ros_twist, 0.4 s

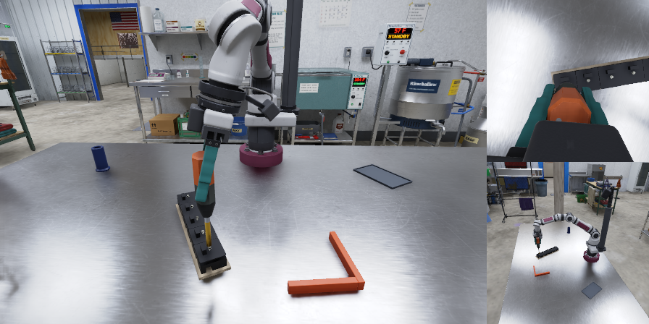R 538 -103 932, 5 -25 -97, -98 -22 0, 33. Camera 896 -5 1137, -91 -7 -40, -7 100 -1

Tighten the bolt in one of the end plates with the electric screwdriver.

twist: {linear: {x: 0.001, y: 0.001, z: -0.013}, angular: {x: 0.00, y: 0.00, z: 0.00}}
gripper: {position: 0.000}
